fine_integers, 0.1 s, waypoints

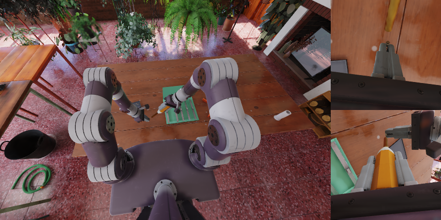R 379 -36 962, 2 64 -77, 0 77 64, 33. L 373 86 839, -1 -42 -91, -100 0 1, 2. Base. Camera 9 -8 1595, 49 -6 -87, -12 -99 0
37899,-3590,96237,101,29440,10556,3342,37294,8638,83946,19762,-19778,4316,164,0,0,0

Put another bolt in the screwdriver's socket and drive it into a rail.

37895,-2772,95651,105,29385,10565,2518,37310,8535,84017,19630,-19863,4304,0,-39,41,4
